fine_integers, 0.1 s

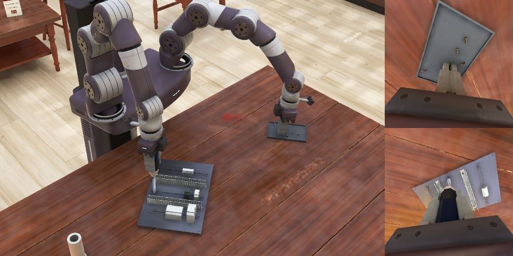R 304 -239 142, 0 0 -100, -26 97 0, 33. L 483 298 16, -6 -6 -100, 66 -75 0, 4. Base. Camera 1071 -1062 1218, -46 62 -64, 80 60 1
30376,-23898,14247,-4064,31123,4,3252,48283,29793,1623,29090,10919,-1260,404,0,0,0

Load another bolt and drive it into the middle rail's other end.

30379,-23928,14008,-4061,31111,-6,42,48235,29776,1620,29090,10920,-1270,0,0,-4,0
